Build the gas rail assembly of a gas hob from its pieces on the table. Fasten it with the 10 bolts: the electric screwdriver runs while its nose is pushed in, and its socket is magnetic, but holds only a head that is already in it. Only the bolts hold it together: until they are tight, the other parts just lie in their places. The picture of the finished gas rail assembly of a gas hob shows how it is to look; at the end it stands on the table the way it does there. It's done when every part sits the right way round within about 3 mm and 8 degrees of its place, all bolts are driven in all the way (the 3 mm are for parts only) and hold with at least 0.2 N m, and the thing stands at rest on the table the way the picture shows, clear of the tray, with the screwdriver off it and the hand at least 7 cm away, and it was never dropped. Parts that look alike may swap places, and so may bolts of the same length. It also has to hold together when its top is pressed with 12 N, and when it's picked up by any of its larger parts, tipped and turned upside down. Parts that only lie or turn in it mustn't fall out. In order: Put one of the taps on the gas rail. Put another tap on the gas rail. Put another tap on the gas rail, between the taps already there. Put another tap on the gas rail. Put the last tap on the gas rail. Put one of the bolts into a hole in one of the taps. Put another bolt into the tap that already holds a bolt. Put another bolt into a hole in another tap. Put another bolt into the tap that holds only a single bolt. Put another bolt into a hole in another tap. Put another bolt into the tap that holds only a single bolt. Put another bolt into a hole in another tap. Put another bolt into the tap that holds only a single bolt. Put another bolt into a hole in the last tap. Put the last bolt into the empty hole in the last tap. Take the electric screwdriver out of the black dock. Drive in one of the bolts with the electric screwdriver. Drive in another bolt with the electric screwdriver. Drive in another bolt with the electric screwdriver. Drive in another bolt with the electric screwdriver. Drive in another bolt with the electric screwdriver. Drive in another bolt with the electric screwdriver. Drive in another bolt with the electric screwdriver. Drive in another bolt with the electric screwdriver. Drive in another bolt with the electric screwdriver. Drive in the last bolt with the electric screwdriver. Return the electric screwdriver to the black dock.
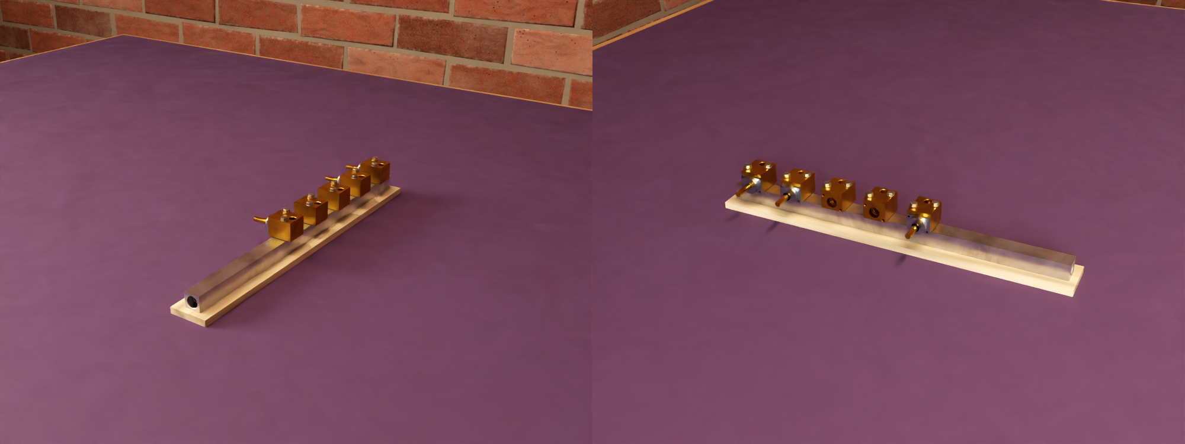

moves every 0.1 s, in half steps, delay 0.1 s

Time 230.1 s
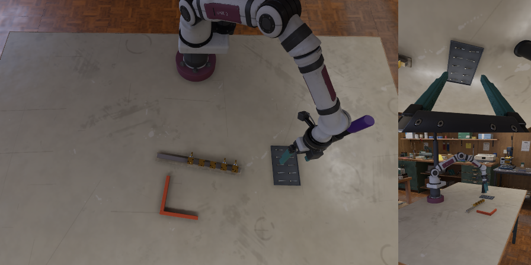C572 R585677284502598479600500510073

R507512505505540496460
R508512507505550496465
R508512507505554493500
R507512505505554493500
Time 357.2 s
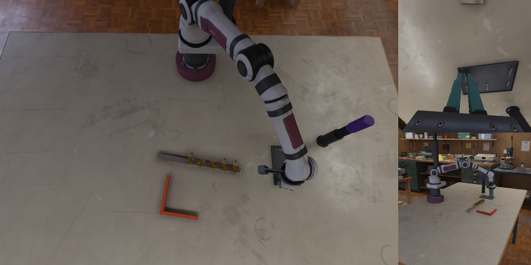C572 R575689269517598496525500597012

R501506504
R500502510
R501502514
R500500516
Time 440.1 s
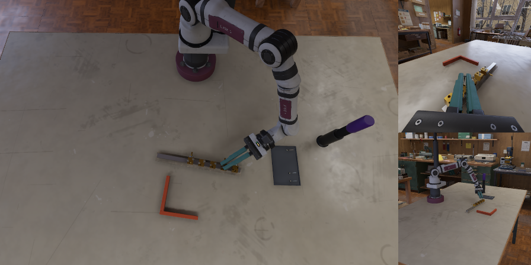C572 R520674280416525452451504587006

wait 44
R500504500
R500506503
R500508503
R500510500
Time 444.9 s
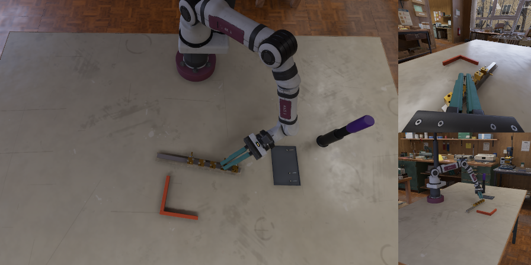C572 R520675280416525452451504587006

R499508498
R500504500
R500502500
hold
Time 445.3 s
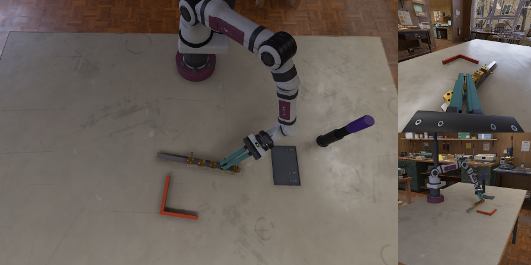C572 R520677280416526452451504587006

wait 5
R500504500
R500510500
R500512500
R500512500
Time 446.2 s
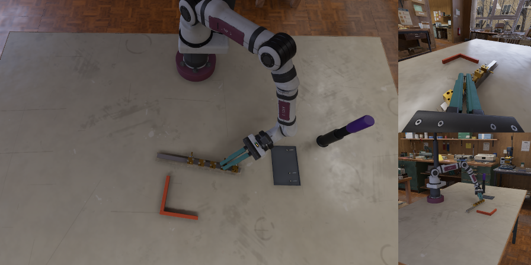C572 R520678280416525452451504587006

R500510500500500500514
R500506500500500500507
hold
hold
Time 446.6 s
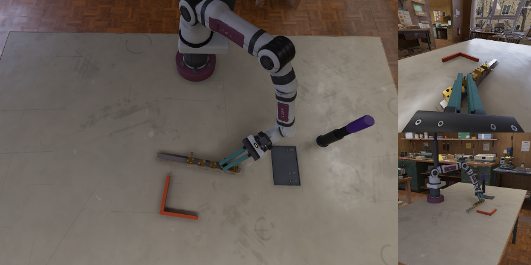C572 R520680280416525452451504587017

hold
hold
hold
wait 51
R500496500
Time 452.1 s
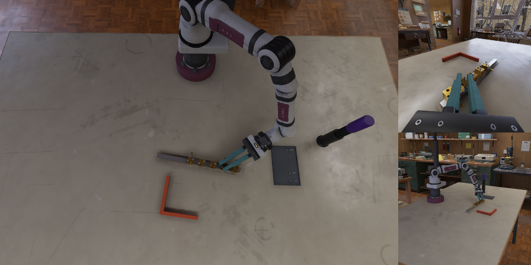C572 R520680280416525452451504587013

R500492500
R513480503502500496500
R529464507504500492500
R553466514509502480500
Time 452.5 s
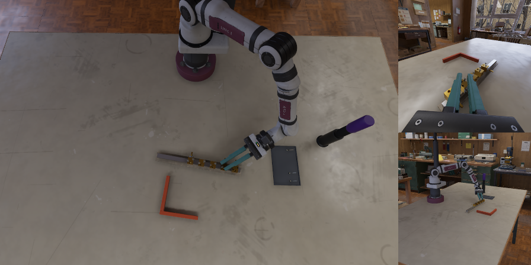C572 R522676280417528452451504587013

R576482521518506462500
R591496524524506453500
R594500524524506450503
R594500524524504447500
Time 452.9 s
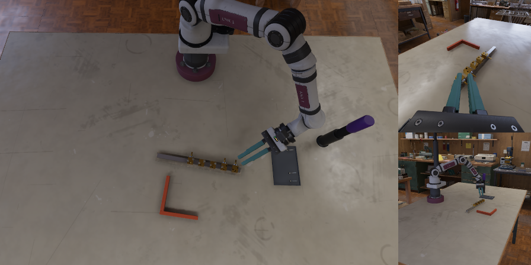C572 R539673285426555460456505589013

R593500523524504447496
R594500524526506446500
R594502524526506446500
R594508524526506446500
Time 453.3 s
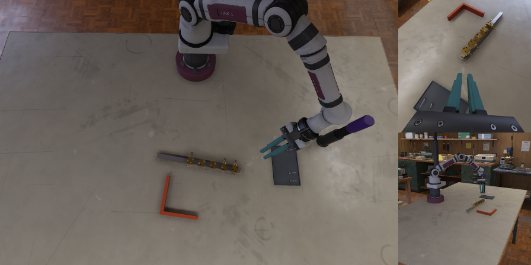C572 R559673290452584475461505592012

R593514526526506446500
R587526522525504449500
R580538520524504450500
R560548514517504461500
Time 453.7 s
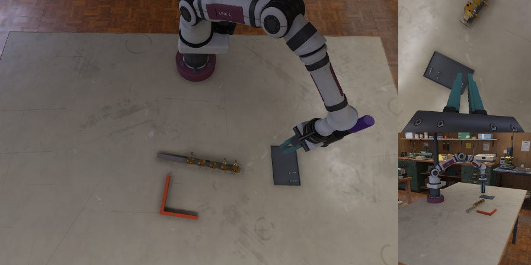C572 R578678296485599493466502594012

R533552506511502476500
R515544503506500488500
R506526501
R500512500
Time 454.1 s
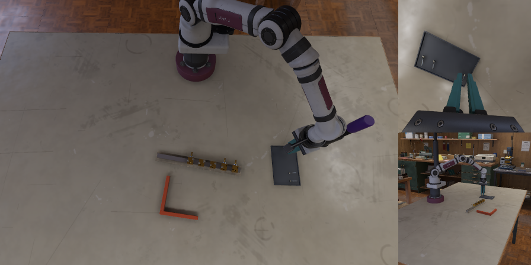C572 R585687297500600500467500594012

hold
hold
hold
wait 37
R500506500
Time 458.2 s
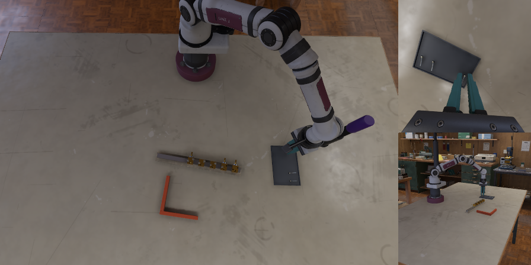C572 R585688297500600500467500594012

R500512500500502500500
R500512500
R500510500
R501506494
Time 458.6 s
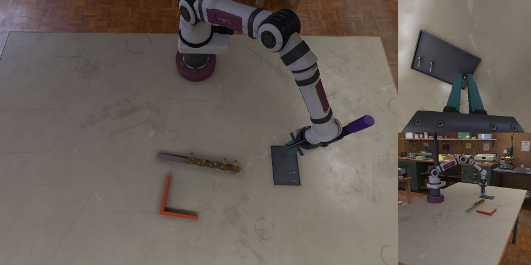C572 R585690297500600500468500595012

R502502490
R502500486
R503500487
R501500492
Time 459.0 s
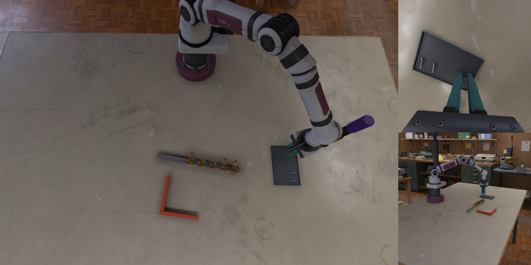C572 R585690295500600500468500595012

hold
hold
hold
hold
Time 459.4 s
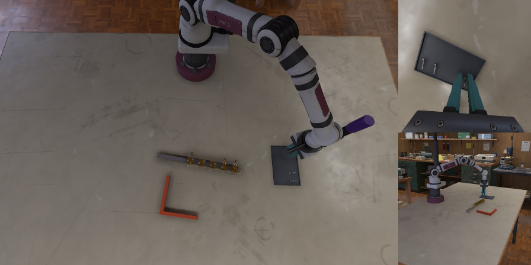C572 R585690295500600500468500595012

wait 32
R501500502
R501502504
R500504503
R501506502
